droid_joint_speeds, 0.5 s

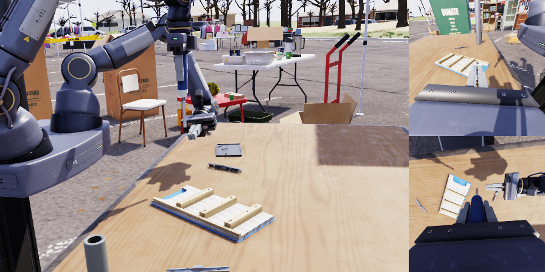R joints -52 49 -7 67 -9 79 50, 421 144 1093, 0 -1 -100, 1 100 -1, 30. L joints 28 57 -10 91 52 85 14, 429 195 899, -1 -98 -19, -99 4 -14, 2. Torso joints 552. Base. Camera 738 -965 1231, -22 94 -27, 98 22 -4

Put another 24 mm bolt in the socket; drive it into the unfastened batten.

[0.00, 0.00, 0.00, 0.00, 0.00, 0.00, 0.00, 1.00, -0.05, 0.03, 0.07, 0.13, 0.13, -0.02, 0.15, 0.97, 0.000, 0.000, 0.000, 0.000]
